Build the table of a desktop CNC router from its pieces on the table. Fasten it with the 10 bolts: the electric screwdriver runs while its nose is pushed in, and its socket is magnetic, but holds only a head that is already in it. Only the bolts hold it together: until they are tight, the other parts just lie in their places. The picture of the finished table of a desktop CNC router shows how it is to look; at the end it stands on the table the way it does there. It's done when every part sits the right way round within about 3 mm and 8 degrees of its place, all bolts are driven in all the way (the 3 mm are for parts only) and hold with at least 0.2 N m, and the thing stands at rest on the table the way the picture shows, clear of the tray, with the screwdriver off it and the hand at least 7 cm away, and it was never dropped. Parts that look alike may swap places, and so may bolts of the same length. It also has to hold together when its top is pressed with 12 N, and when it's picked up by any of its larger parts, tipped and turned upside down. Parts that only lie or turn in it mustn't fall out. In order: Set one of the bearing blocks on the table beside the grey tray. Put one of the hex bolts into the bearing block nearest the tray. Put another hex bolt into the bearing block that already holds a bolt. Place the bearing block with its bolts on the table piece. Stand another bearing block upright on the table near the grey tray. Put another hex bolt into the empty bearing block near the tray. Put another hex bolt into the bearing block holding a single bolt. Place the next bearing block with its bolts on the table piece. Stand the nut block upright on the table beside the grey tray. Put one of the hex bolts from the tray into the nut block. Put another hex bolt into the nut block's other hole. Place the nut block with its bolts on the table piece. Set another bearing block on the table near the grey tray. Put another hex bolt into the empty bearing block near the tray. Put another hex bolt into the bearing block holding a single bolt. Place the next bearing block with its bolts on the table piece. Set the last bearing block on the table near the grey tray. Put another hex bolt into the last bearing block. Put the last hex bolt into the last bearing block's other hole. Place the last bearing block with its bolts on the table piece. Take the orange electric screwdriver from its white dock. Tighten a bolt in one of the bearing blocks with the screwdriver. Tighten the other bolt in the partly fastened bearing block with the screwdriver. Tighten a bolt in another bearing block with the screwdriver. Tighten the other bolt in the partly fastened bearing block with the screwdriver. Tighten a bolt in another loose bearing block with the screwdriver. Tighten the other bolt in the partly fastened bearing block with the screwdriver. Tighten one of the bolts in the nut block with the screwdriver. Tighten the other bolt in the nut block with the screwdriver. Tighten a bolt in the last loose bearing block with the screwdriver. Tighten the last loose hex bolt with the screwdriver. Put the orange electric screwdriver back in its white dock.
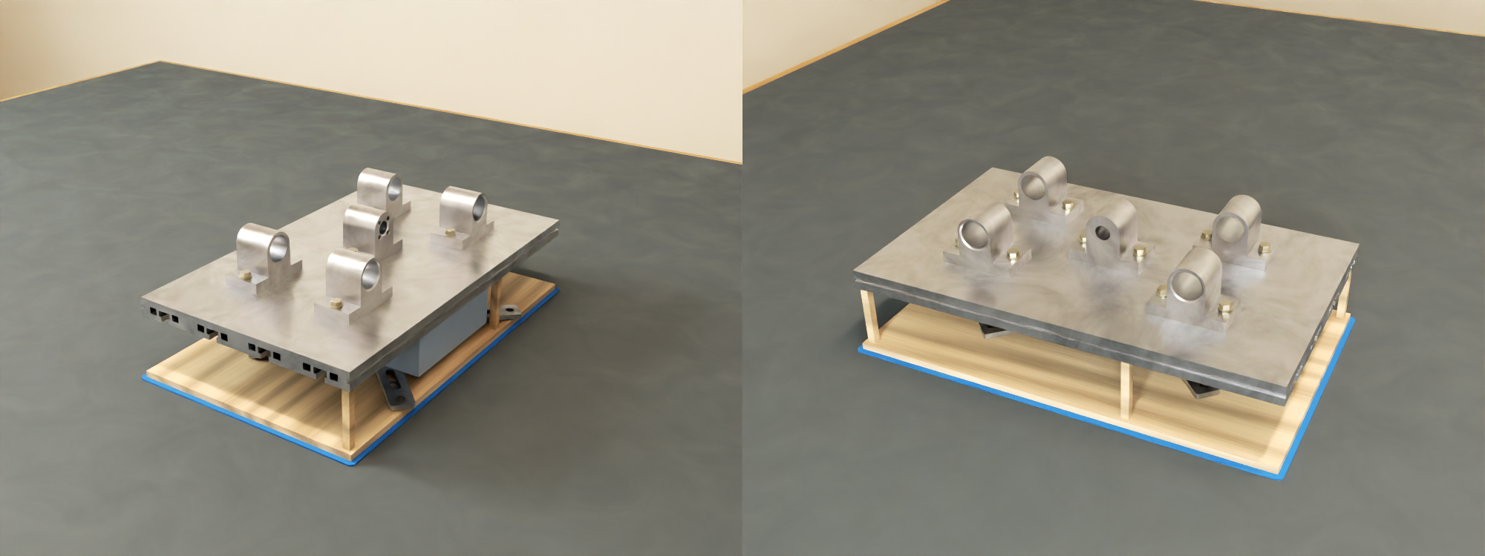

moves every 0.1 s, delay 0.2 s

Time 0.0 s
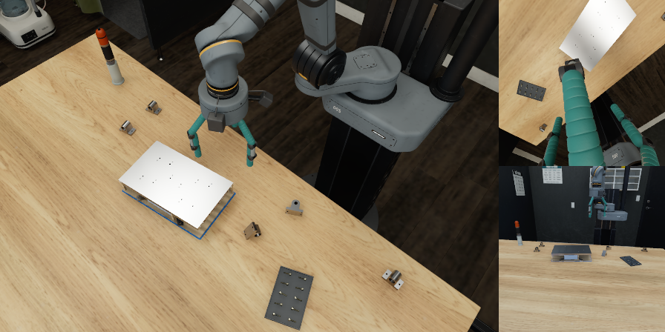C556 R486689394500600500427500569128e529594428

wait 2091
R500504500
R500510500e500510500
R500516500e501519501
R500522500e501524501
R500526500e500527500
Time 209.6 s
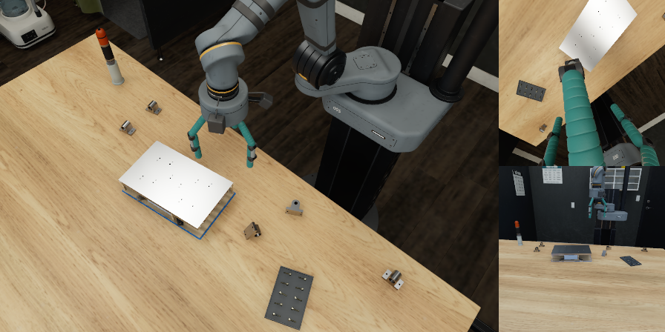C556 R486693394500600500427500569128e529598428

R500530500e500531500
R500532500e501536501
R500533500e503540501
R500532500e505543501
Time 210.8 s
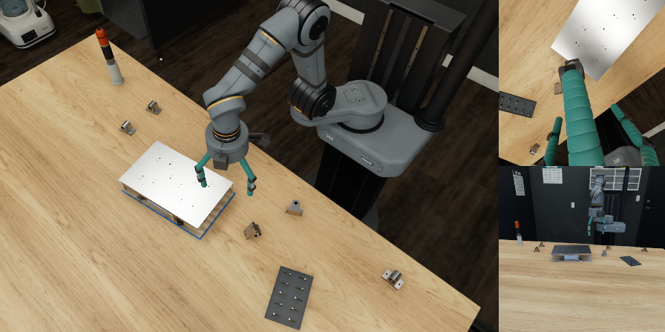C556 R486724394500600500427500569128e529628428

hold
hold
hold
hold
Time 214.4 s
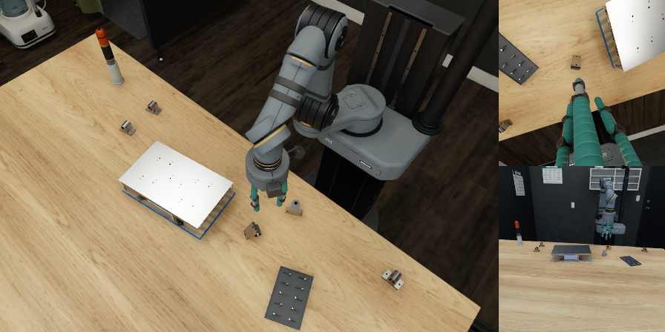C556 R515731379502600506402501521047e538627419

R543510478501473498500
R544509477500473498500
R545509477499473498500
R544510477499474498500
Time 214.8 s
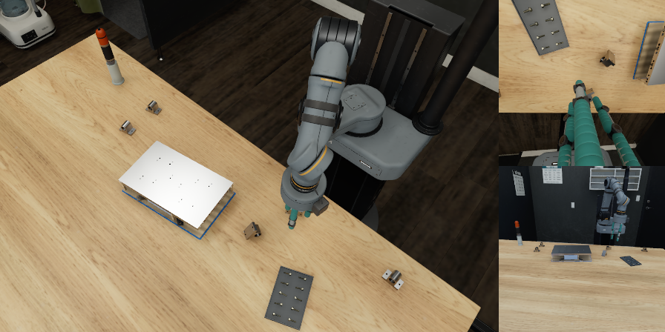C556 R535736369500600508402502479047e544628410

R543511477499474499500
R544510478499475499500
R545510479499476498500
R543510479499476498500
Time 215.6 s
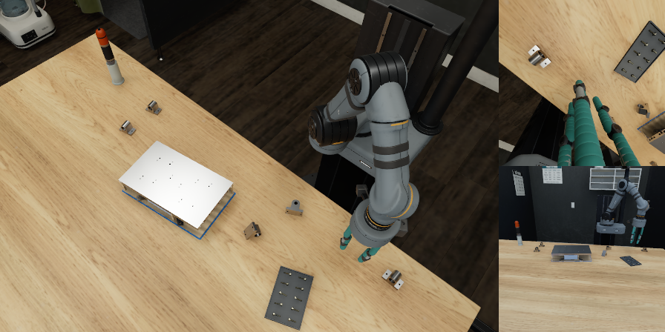C556 R573745349498600506443504418047e563633388

R545510477497483498500
R544509478497484498500
R537510482497488498500
R522513490498493499500
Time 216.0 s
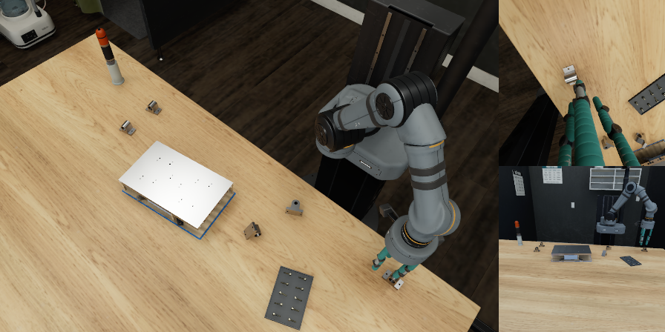C556 R593749339499600502467501406047e575637379

R509513496499497499500
R502509499
R499504500
R499501500
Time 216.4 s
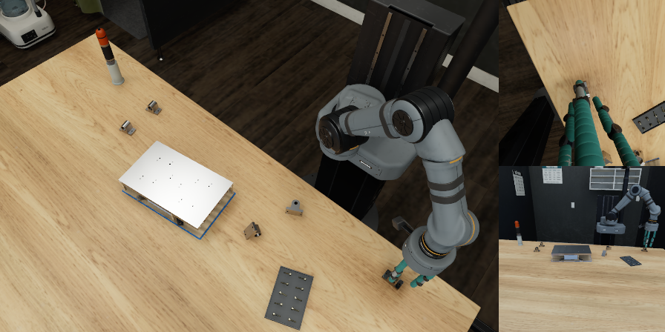C556 R599754336500600501473501404047e580641374

hold
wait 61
R500501500
R500505499
R499511499
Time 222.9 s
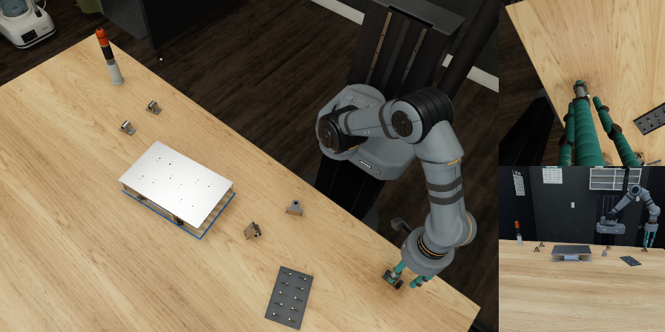C556 R599755336500600500473500404047e580641374

R499515499
R500515499
R500513500
R500510500
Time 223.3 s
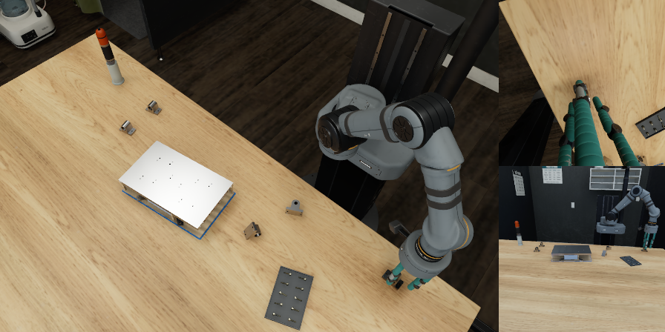C556 R599760335500600500473500404047e581644371

R499505500
hold
R500500500
R500500500500500500476
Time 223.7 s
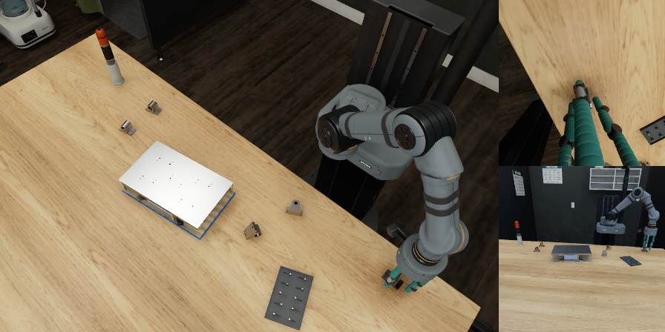C556 R599763335500600500473500404047e581645370

hold
hold
hold
hold
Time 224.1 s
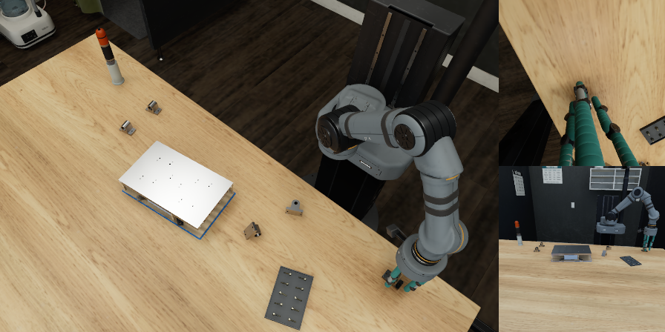C556 R599763335500600500473500404035e581645370

hold
hold
hold
hold
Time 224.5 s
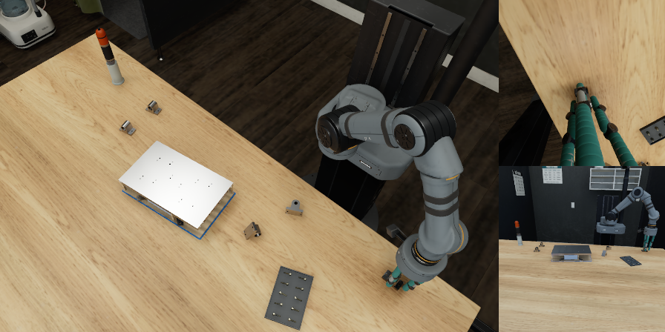C556 R599763335500600500473500404034e581645370

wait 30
R501498500
R500493500500501500500
R499486501
R491482502500506500500
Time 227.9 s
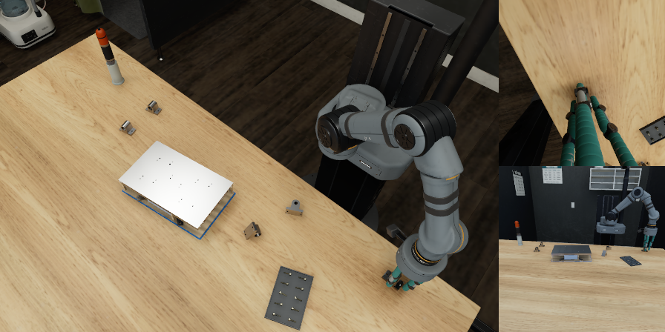C556 R599762335500600500473500404034e581644371

R474484504500517501500
R460490507501527501500
R456495507502532501500
R459499506503533501500
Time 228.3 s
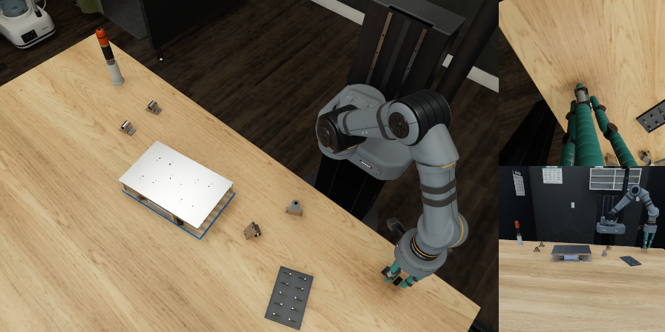C556 R591756337500600500456500410034e574640376

R462500505502533501500
R463500505502533502500
R464500505501534502500
R466501505501534502500
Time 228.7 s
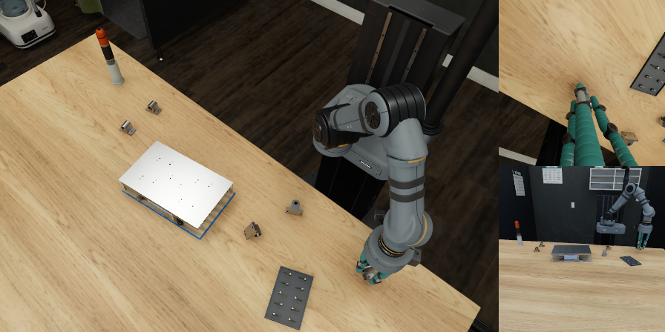C556 R574755339500600503418502443034e564639377

R467501505501533501500
R467500505501533501500
R468500505500533502500
R469500505500533502500
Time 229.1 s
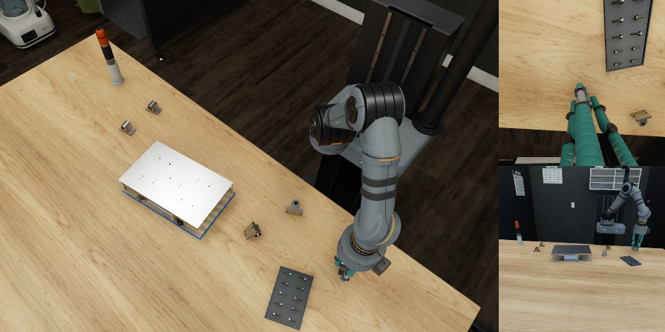C556 R558755342500600505400501491034e555638378

R468500505500533501500
R467500504500533501500
R467499503500534502500
R468498503500533502500
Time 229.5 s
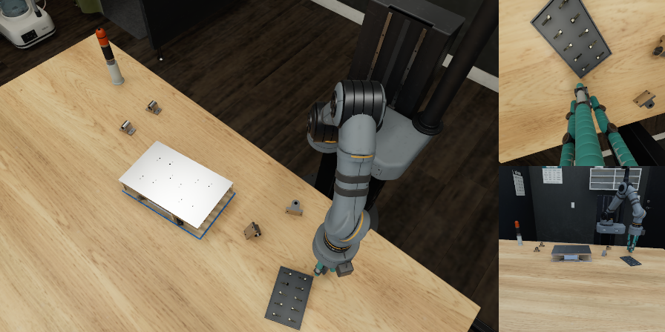C556 R544755344501600505409499541034e547638380

R467498504499533502500
R465499505499533502500
R465500506499533502500
R464501506498533502500
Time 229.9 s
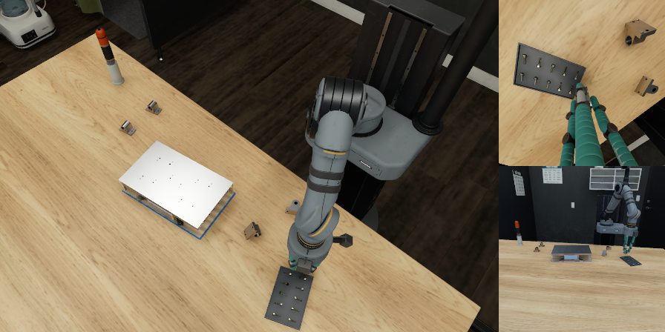C556 R530755346502600504441498581034e539639383

R461501506498533502500
R458502507498533502500
R455504506498532502500
R460507504498527502500
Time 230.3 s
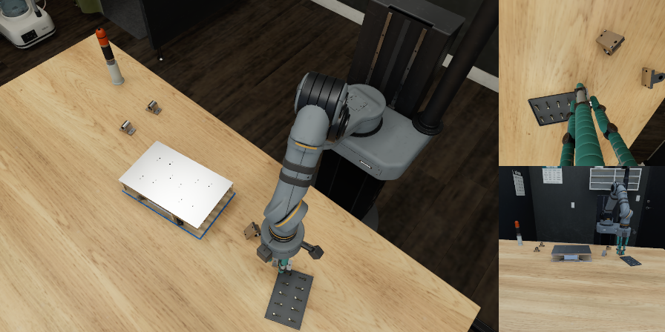C556 R513755349501600501488499599034e530640386

R475512503500516501500
R489513502500507501500
R497509500500502501500
R500504500
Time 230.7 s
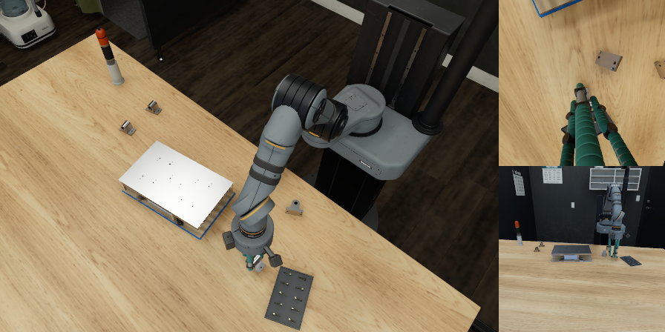C556 R499759351500600500522500598034e522644385

hold
hold
hold
hold
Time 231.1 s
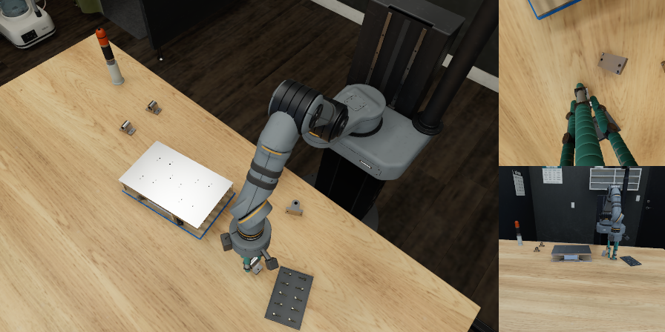C556 R498761351499600500523500597034e522644384

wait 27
R500501500
R501503500
R501505500500500499500
R501505499
R500504499
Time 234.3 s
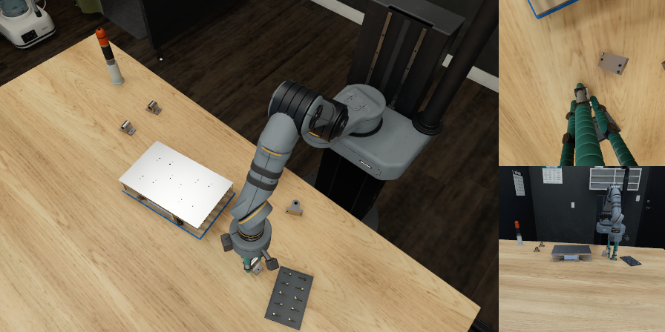C556 R499763351500600500522500597034e522645384

hold
R500500500
hold
hold
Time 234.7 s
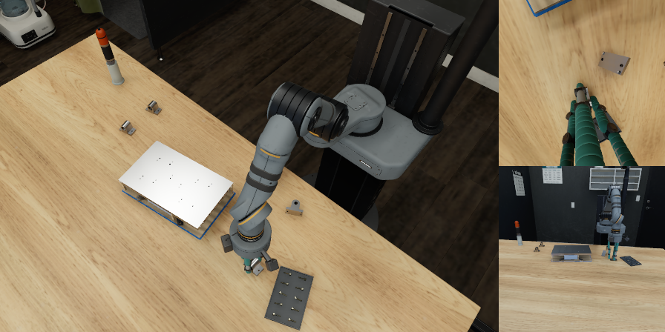C556 R499763351500600500523500597034e521645384

hold
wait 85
R500500500500500500515
R500500499500500500505
R499500499500500500512
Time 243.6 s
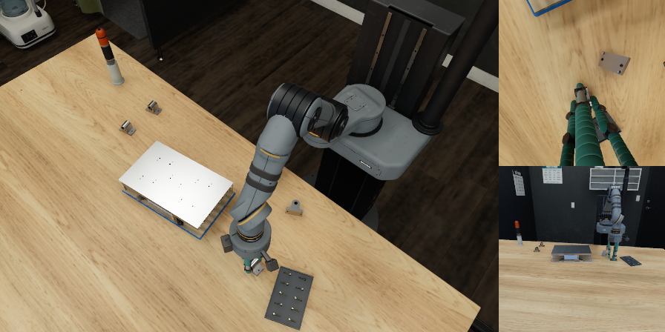C556 R499763351500600500522500597034e521645384

hold
hold
hold
hold
